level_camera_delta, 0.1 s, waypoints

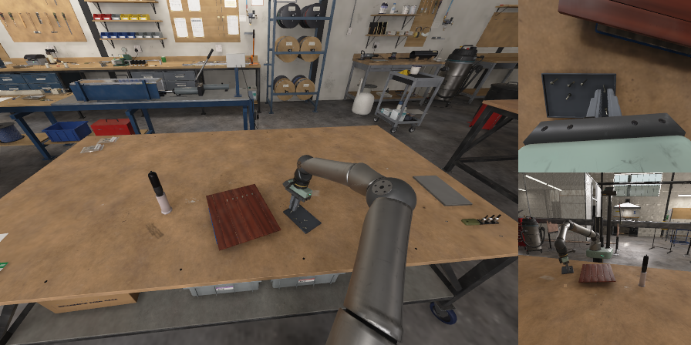R 157 665 627, -16 98 -14, -64 0 77, 10. Base. Camera 1455, 0 60 80, 100 0 0

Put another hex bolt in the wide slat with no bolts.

R500503500500500499500 B500500500
